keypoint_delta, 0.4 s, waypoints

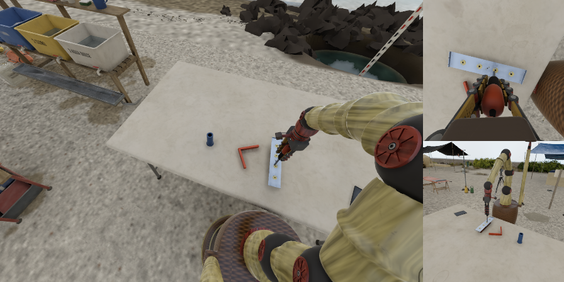R 349 698 358, 0 100 2, 2 2 -100, 31. Base. Camera 874, 0 85 53, 100 0 0

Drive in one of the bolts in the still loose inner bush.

R500506500499501484499500516
